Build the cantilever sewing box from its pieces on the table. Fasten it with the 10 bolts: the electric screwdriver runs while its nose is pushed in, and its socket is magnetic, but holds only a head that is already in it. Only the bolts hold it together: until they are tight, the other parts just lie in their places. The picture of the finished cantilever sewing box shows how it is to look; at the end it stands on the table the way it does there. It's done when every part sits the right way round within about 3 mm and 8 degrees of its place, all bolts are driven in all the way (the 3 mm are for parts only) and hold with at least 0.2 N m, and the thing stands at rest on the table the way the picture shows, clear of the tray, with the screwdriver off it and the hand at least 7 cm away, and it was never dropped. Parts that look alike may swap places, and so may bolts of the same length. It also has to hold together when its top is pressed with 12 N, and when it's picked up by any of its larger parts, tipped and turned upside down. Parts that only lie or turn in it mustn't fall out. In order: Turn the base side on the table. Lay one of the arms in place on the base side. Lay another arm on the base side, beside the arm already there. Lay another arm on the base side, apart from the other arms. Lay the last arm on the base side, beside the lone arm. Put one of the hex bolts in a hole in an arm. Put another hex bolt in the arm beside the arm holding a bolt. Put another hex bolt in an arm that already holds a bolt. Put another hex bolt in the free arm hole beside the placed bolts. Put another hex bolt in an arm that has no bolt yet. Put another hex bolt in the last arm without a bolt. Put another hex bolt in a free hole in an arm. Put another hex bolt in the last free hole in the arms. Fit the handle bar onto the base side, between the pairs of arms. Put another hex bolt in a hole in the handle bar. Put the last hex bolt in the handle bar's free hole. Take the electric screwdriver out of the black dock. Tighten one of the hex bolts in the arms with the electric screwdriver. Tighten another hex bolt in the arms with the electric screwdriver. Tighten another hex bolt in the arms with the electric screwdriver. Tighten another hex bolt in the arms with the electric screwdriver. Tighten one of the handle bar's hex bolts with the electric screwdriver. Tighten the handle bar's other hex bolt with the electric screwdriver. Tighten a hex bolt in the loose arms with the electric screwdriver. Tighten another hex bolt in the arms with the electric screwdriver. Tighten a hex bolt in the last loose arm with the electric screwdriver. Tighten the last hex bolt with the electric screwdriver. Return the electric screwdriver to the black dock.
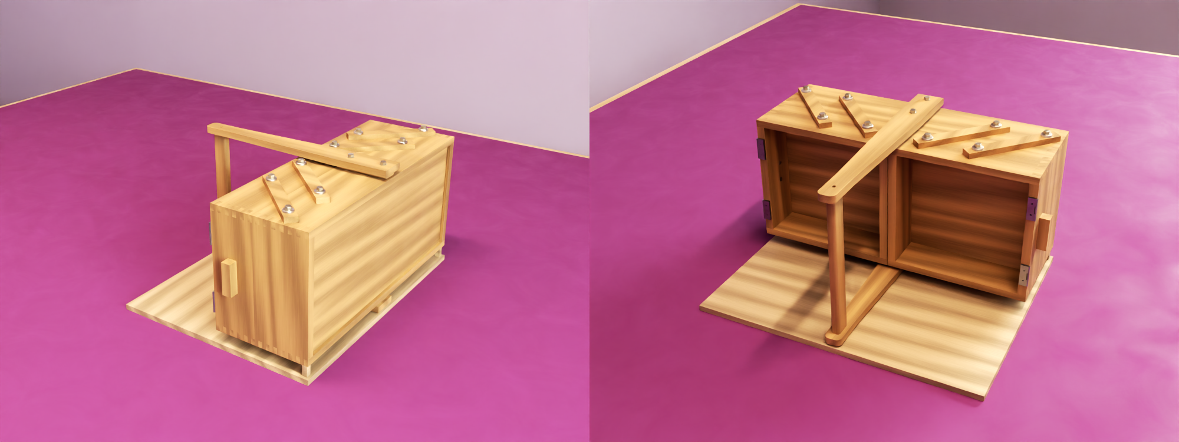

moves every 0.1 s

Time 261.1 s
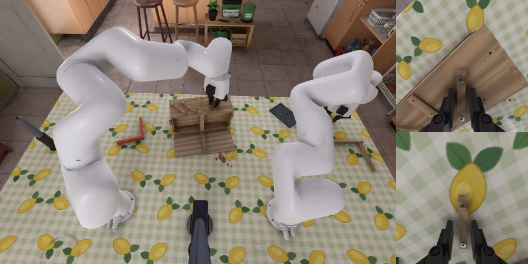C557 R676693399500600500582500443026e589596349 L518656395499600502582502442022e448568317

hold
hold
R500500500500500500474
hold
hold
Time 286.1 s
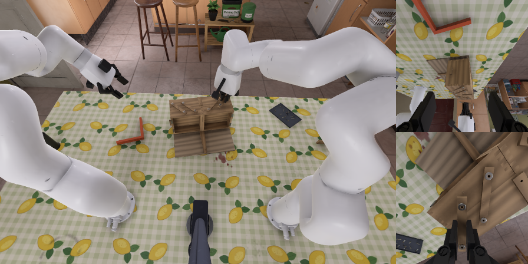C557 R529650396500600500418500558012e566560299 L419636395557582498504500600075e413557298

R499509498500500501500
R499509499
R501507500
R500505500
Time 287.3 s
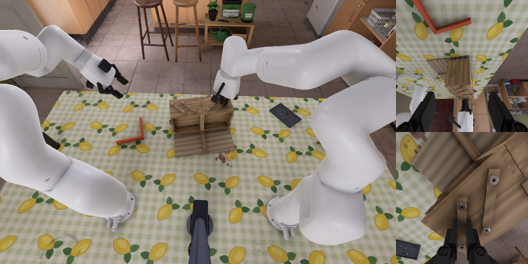C557 R529656396499600500418499558012e564561300 L420636395557582498504500600075e413557298

hold
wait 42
R501502500500500500515
R501502500500500500510
hold
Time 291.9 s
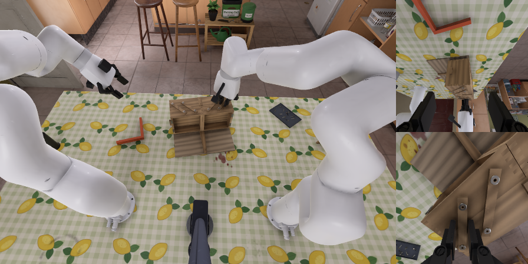C557 R529656396499600500418499558022e564561300 L420636395557582498504500600075e413557298

hold
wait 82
R500499501
R500497501
R501491501500503500500
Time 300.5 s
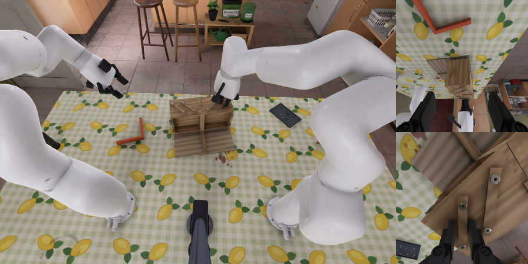C557 R529656396499600500418499558022e564561300 L420636395557582498504500600075e413557298

R503482500500508500500
R508476500500518500489
R514474501500529500500
R520480501499537500500
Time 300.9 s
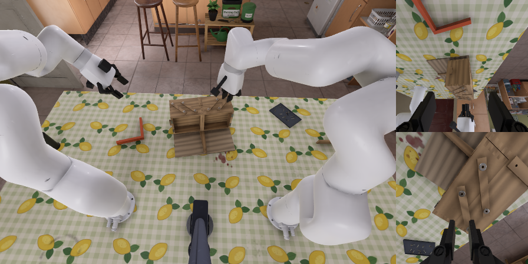C557 R532648396499600501430499572020e569559298 L420636395557582498504500600075e413557298

R526486501499542500500
R532494501499544500500
R533498502499545500500
R534500503499545500500
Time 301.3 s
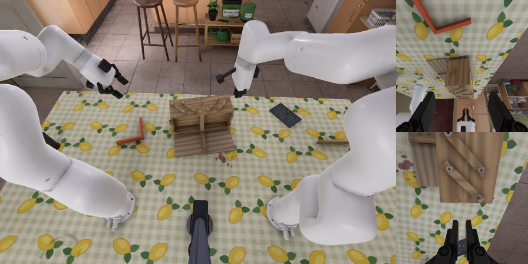C557 R543643396499600500484499599011e576558297 L420636395557582498504500600075e413557298

R531501502500544500500
R533504501500545500500
R533507500499546500500
R533510500499545500500
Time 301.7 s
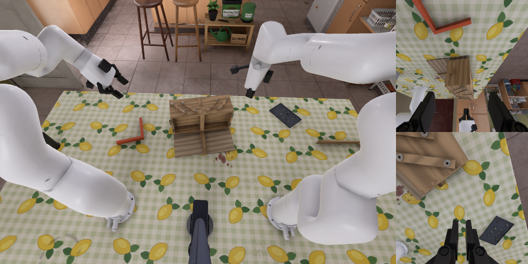C557 R559645397499600500555500584011e582557296 L420636395557582498504500600075e413557298

R533510501500544500500
R534512501500546500500
R531513502500545500500
R531515501499544500500
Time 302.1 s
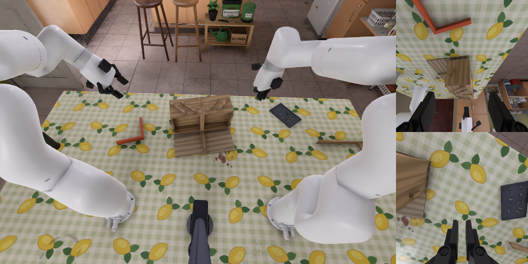C557 R571649398499600501591501540011e583557296 L420636395557582498504500600075e413557298

R531515501500544500500
R531515500500544500500
R530517500500545499500e488502507
R530516502500545499500
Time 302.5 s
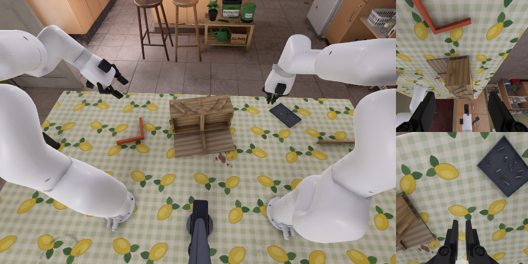C557 R584655398499600500597501477011e581558298 L420636395557582498504500600075e413557298

R529515502500545500500
R532516502500545500500
R530517501500545500500
R528517501500544500500
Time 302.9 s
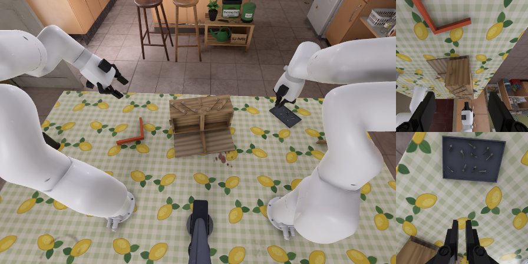C557 R598663398500600500557500418011e571560304 L420636395557582498504500600075e413557298

R531517501500544500500
R529518502500545499500
R528519502500545499500
R525520501500543500500
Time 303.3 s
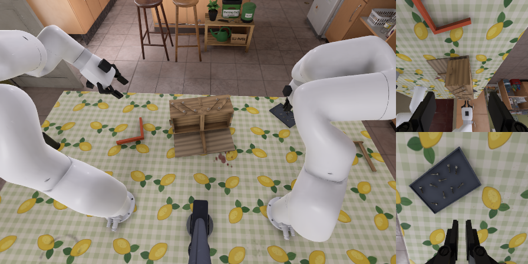C557 R610671399500600500495500400011e564566314 L420636395557582498504500600075e413557298

R525522500501543500500e486519525
R521524499501538500500
R516524500500529499500
R512518500500519499500
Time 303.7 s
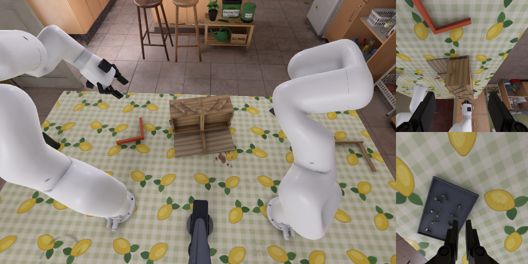C557 R619680399500600499443500418011e559573324 L419636395557582498504500600075e413557298

R503511502500509500500
R503505501501504500500
hold
hold
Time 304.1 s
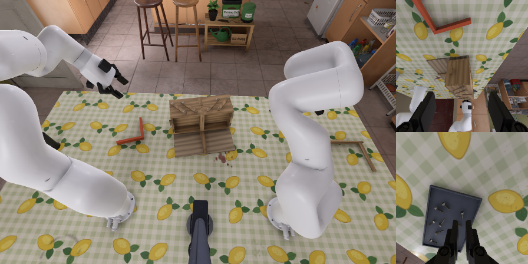C557 R620683399500600500436500423011e559575327 L420636395557582498504500600075e413557298

hold
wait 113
R501501499
R502504499500502500500
R503509497500504500500
